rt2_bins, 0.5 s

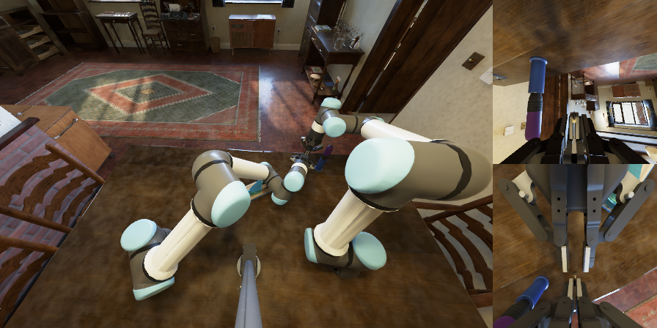R 562 -301 169, -12 10 -99, 44 90 4, 2. L 515 -277 161, 83 -39 -40, 44 90 4, 19. Camera -85 5 857, 61 4 -79, 6 -100 0

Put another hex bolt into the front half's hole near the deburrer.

0 128 128 128 128 128 126 253 132 125 125 128 127 128 241
